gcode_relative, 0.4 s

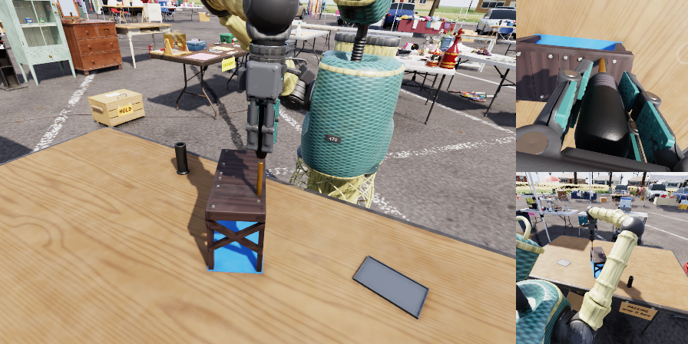R 780 -47 329, 0 0 -100, 97 24 0, 33. Base. Camera 1244 162 564, -77 -36 -53, -45 89 5

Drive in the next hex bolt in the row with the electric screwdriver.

G91 G1 X-12.2 Y-5.3 Z19.2 A0.0 B0.0 C0.0 S23.3
